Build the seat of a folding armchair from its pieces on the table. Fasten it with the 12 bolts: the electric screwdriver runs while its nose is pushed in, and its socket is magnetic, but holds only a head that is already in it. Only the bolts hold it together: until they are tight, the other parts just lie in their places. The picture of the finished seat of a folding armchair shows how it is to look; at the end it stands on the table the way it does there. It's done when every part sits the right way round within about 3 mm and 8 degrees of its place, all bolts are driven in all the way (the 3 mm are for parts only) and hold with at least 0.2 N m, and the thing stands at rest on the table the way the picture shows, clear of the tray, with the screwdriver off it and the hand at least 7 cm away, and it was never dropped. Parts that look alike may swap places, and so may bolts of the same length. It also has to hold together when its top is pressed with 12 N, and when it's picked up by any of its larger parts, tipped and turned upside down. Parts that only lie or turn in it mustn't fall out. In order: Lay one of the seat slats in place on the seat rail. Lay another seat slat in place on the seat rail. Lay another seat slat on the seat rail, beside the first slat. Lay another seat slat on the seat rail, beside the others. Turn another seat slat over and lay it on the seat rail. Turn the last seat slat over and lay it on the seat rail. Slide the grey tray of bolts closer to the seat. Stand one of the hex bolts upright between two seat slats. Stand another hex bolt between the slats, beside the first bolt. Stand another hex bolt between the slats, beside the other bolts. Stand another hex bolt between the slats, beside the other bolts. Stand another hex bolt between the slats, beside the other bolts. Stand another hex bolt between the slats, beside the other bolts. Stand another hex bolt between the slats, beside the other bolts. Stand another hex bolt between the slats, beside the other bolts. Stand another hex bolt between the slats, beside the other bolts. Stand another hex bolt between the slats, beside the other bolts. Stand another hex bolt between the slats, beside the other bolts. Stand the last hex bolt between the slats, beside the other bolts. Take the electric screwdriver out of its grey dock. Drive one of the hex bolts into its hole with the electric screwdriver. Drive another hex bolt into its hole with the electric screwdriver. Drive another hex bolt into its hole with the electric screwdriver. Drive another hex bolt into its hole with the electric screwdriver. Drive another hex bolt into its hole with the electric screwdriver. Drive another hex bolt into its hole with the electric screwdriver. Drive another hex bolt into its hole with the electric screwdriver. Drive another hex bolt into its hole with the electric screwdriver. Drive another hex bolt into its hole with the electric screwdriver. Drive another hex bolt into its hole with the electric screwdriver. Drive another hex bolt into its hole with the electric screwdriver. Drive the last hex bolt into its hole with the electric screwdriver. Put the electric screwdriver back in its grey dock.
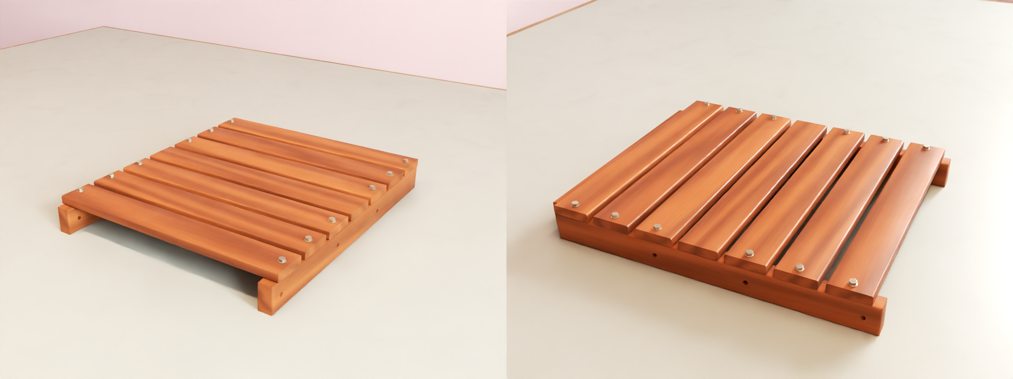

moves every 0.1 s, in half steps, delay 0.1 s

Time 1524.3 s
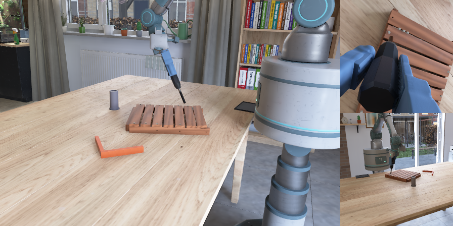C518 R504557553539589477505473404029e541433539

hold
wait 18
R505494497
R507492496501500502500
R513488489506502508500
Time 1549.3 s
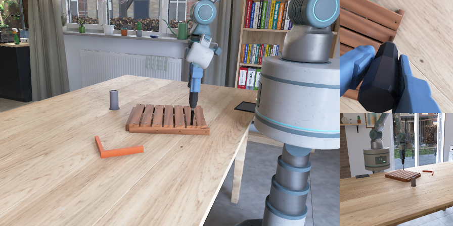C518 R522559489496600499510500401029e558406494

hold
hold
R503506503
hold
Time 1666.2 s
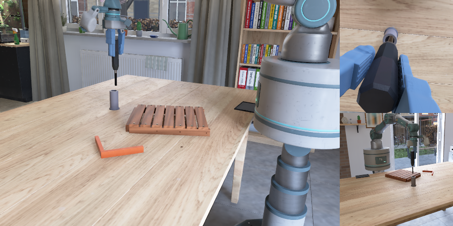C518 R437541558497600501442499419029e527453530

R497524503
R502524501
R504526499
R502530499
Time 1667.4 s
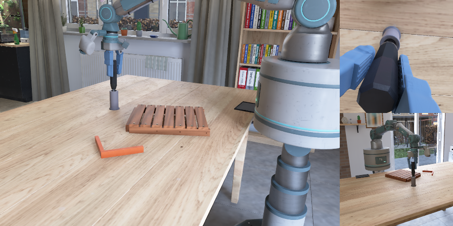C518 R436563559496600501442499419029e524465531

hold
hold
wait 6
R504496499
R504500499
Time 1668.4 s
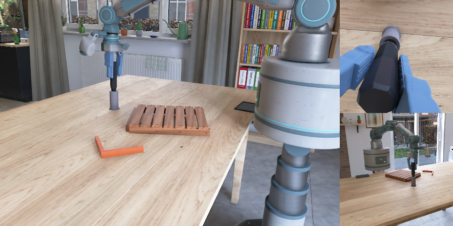C518 R436563559496600501442499419029e524465532

R502504499
R502506499
R502506499
R504506499
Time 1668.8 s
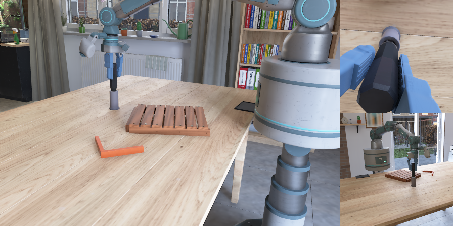C518 R435565559496600501442499419029e523467532

R504506499
R502506499
R502506501
hold
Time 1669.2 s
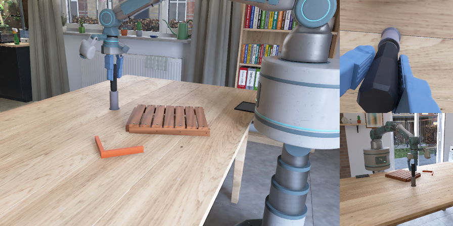C518 R436566558497600501442499419029e523468532

R502496501500500500500
hold
hold
hold
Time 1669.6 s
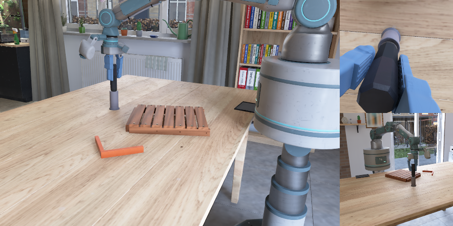C518 R436566559498600501442499419029e523468532

hold
hold
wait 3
R502498499499500502521
hold
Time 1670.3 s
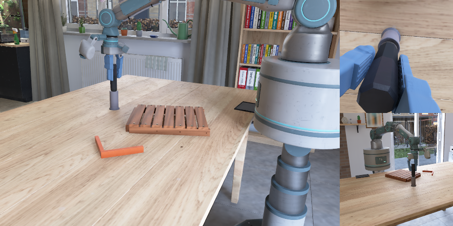C518 R436566558497600501442499419029e523468532

hold
hold
hold
hold
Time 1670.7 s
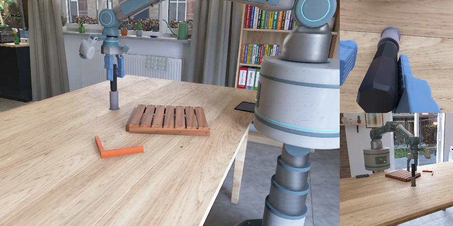C518 R435566558497600501442498419050e523467532

hold
R501498496
R500496494
R499488496
R502476499
R504458499
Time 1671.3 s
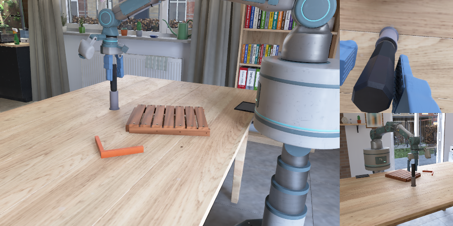C518 R435565558497600501442498419050e523467531

R507440498
R505426497
R505422497
R504424499
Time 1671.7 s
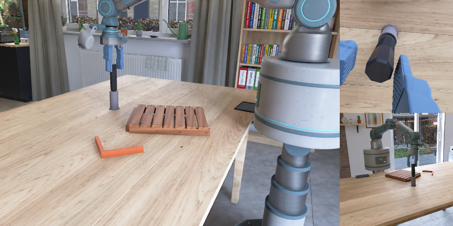C518 R435552557496600501442498419050e525458530

R504432499
R504452499
R504470499
R504486501
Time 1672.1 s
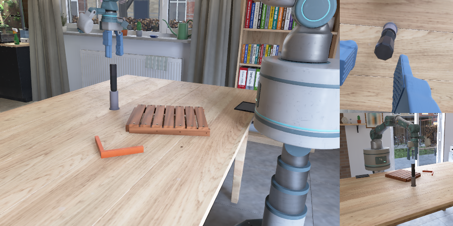C518 R435540557496600501442498419050e527453530

hold
hold
hold
hold
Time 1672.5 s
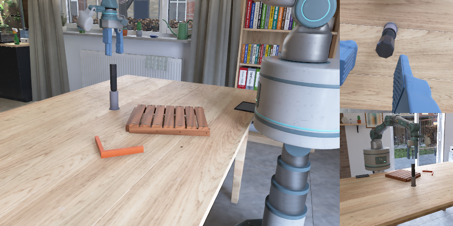C518 R435539557497600500442498419050e527453530

hold
hold
hold
hold
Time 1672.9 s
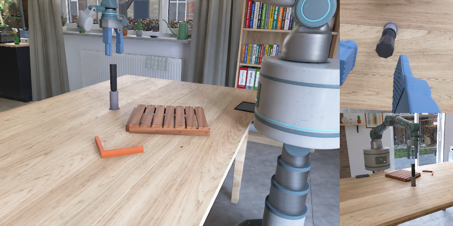C518 R435539557497600501442498419050e527453530

hold
hold
hold
hold
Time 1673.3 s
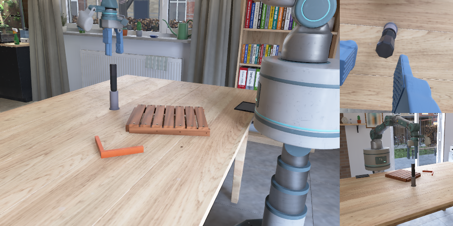C518 R435539557497600501442498419050e527453530

done
